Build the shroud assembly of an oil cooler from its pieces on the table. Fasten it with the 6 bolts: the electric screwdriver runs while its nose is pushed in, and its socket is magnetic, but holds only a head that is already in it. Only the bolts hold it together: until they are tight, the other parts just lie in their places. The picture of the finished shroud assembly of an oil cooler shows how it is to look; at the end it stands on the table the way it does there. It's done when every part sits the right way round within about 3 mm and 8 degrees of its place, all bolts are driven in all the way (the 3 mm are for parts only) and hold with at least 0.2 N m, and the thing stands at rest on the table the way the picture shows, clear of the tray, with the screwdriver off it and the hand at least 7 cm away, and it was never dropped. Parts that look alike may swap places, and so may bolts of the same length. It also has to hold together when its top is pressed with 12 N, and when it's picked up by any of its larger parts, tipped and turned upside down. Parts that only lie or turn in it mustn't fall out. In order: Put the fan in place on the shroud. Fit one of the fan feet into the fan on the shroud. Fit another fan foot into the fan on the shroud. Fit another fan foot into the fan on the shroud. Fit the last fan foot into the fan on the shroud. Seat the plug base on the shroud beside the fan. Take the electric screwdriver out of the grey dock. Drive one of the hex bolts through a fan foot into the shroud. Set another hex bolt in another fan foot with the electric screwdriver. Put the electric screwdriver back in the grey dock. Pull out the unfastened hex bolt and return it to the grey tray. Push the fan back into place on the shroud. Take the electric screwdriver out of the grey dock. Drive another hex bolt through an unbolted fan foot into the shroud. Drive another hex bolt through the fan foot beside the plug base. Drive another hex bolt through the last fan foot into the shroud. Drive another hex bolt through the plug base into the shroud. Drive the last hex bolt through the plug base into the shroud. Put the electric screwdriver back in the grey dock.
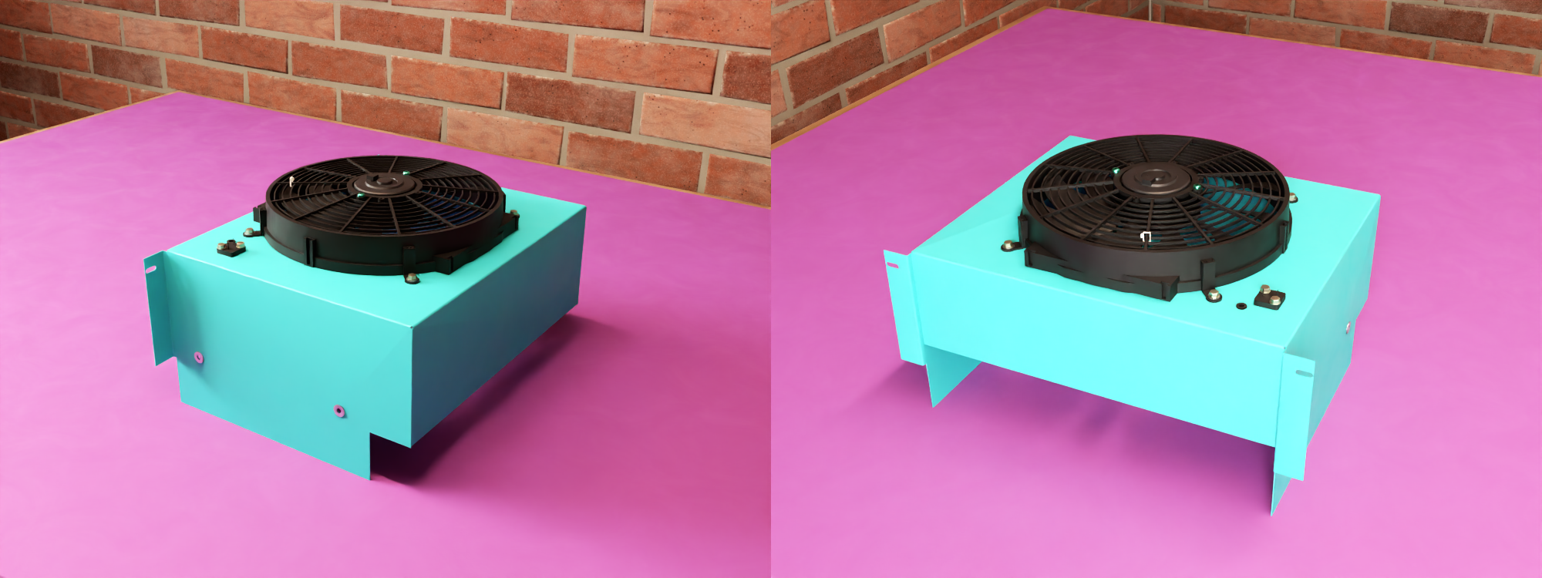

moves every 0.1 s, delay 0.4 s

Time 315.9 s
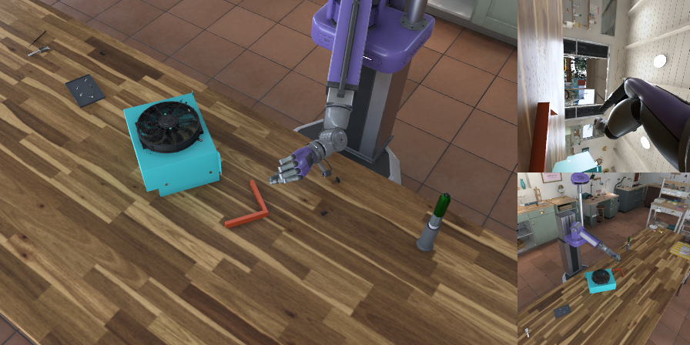C550 R511807495407535486492446416000t515535622i516561622m507537586r491531578l482532570e564789546

R525509490506515489500
R524509490507515489500
R520509491508515490500
R519509491508515490500
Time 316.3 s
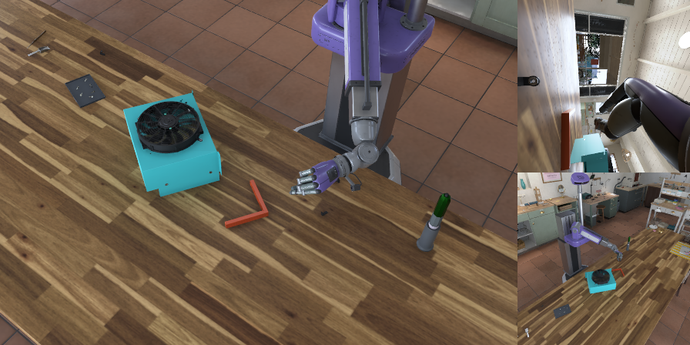C550 R525812490413548511466456417000t515535622i516561622m507537586r491531578l482532570e578787530

R516509493508515489500
R515509493508515489500
R512509494507515490500
R509509495508515490500
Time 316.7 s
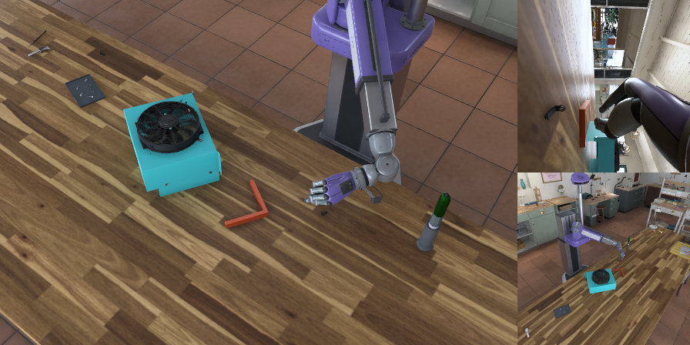C550 R535817487425557534443471424000t515535622i516561622m507537586r491531578l482532570e586784514

R506508496507513491500
R504506498505509493500
R501503499503505496500
hold
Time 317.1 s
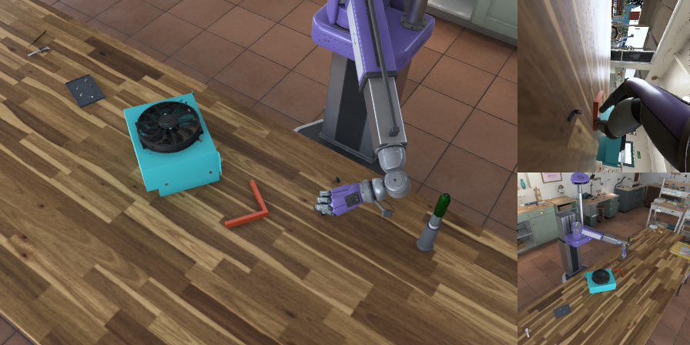C550 R542822485444562555424489436000t515535622i516561622m507537586r491531578l482532570e587783499

hold
hold
R500499501
hold
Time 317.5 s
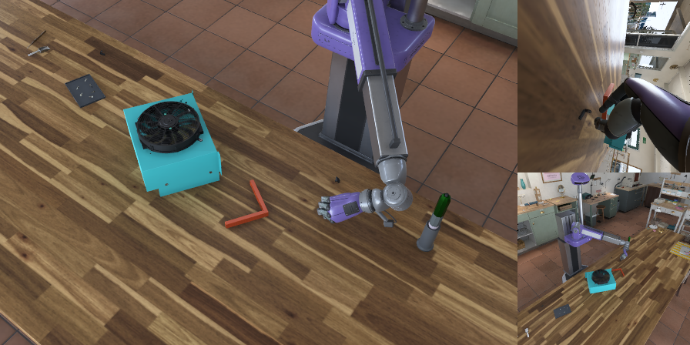C550 R543824484456562565417499444000t515535622i516561622m507537586r491531578l482532570e586783492

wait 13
R499502501
R499508502500501500500
R498512501
R497511500
R496506498
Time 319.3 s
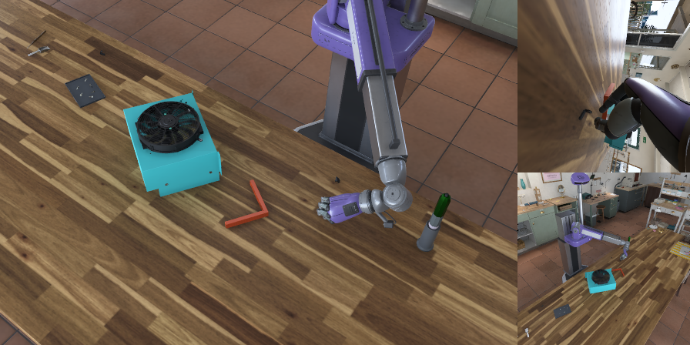C550 R543825484456562565417499444000t515535622i516561622m507537586r491531578l482532570e586783492

R494501497
R494499497
R494500497
R495501497
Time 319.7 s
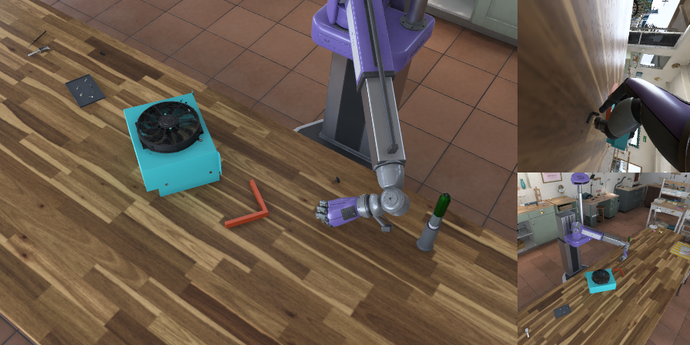C550 R542829483457562565416499445000t515535622i516561622m507537586r491531578l482532570e585787491

R495502497
R495502498
R495499498
R496494499
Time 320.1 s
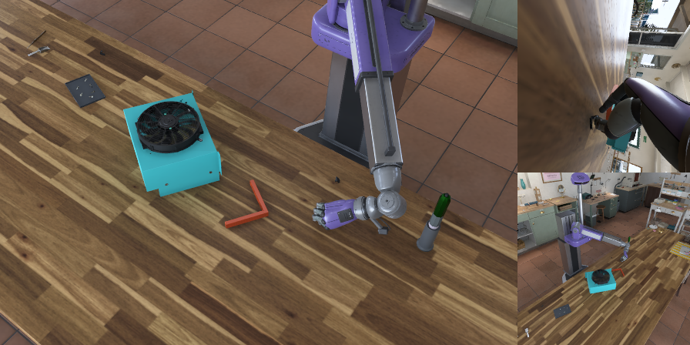C550 R540829482457562565416499445000t515535622i516561622m507537586r491531578l482532570e583788490

R498489500
R501488503
R505490506
R509494508
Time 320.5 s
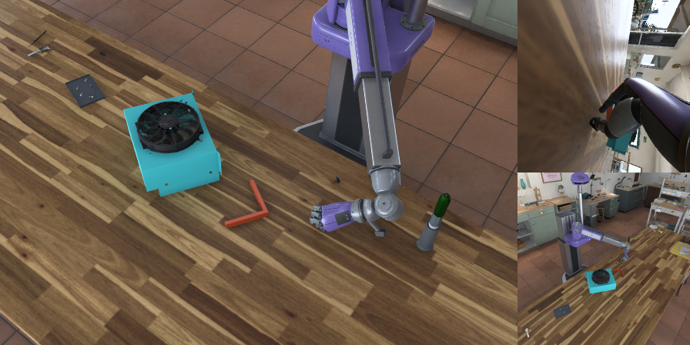C550 R538829481457562565416499445000t515535622i516561622m507537586r491531578l482532570e581787489

R512496509
R511497508
R506498505
hold
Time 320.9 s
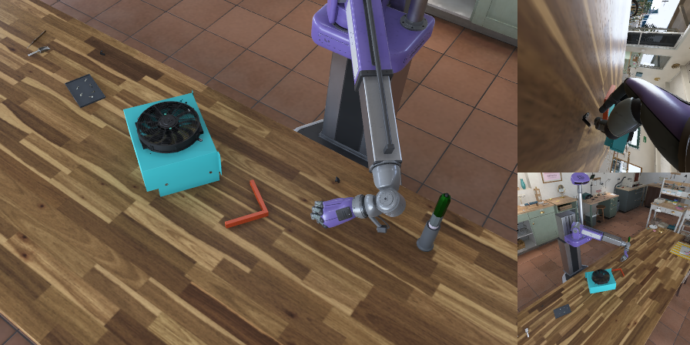C550 R540826482457562565416499445000t515535622i516561622m507537586r491531578l482532570e583784491

hold
hold
R500499501
hold
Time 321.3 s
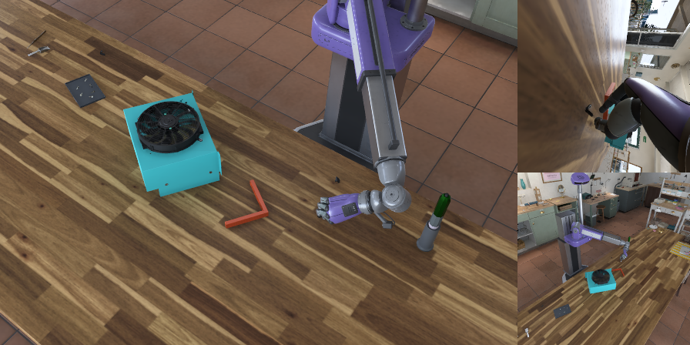C550 R543825484457562565416499445000t515535622i516561622m507537586r491531578l482532570e585784492

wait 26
R500499501500501500500
R500500501501505501500
R500501501502507502500
R500502501503508502500
R501502501502507502500
R501505501
R500507501
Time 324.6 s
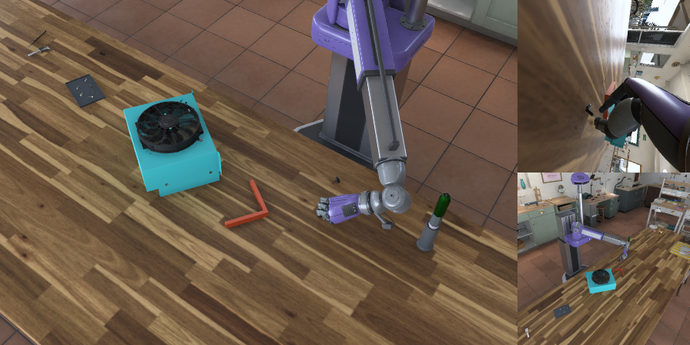C550 R543825484459561568414499449000t515535622i516561622m507537586r491531578l482532570e585785490

R498505500
R496502499500500500500
R496500498
R496500498
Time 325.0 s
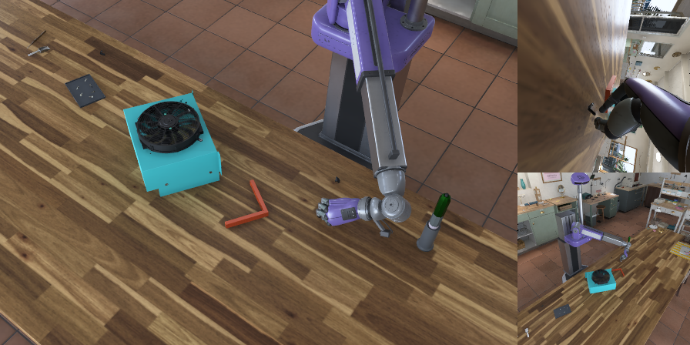C550 R544827485463559572411498455000t515535622i516561622m507537586r491531578l482532570e585788487

R499499500
hold
hold
R500499501
